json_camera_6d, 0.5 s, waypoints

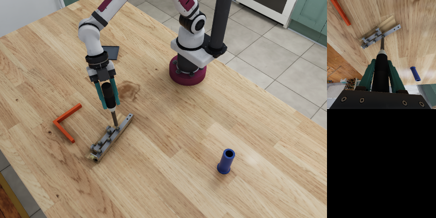R -176 -20 930, 17 85 50, 92 -32 23, 34. Camera 940, 0 -60 -80
{"arm": {"position": [-0.176, -0.020, 0.930], "rotation": [-0.356, -0.423, 0.833, 0.920, -0.317, 0.232], "gripper": 0.034}}

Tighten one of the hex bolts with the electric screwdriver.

{"arm": {"position": [-0.176, -0.011, 0.942], "rotation": [-0.356, -0.423, 0.833, 0.920, -0.315, 0.233], "gripper": 0.020}}
